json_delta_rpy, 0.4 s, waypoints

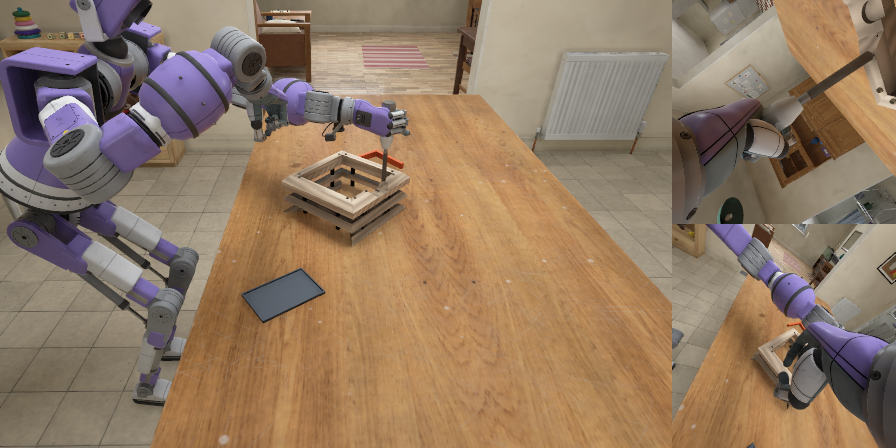R 481 -215 274, 1 1 -100, 32 95 1, 3, tips 18 34 107, 18 60 108, 6 43 74, -10 40 66. L 805 -60 254, 91 41 -7, -41 91 3, 0, tips 35 -65 102, 20 -38 68, 6 -37 67, -9 -34 62. Base. Camera 605 -1076 638, 2 83 -56, 100 -2 1

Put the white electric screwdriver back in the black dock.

{"right": {"position": {"x": -0.3, "y": 0.0, "z": -0.3}, "thumb": {"thumb_x": 0.0, "thumb_y": 0.1, "thumb_z": 0.0}, "index": {"index_x": 0.7, "index_y": 0.0, "index_z": 0.0}, "middle": {"middle_x": -0.4, "middle_y": 0.3, "middle_z": -0.5}, "ring": {"ring_x": 0.0, "ring_y": 0.0, "ring_z": -0.5}}, "left": {"position": {"x": -0.3, "y": -0.3, "z": 8.2}, "rotation": {"roll": 0.0, "pitch": -0.2, "yaw": 0.7}, "thumb": {"thumb_x": -2.0, "thumb_y": -4.0, "thumb_z": -2.9}, "index": {"index_x": 0.5, "index_y": -6.5, "index_z": -9.5}, "middle": {"middle_x": 0.2, "middle_y": -8.7, "middle_z": -8.4}, "ring": {"ring_x": -1.2, "ring_y": -9.6, "ring_z": -10.1}}}
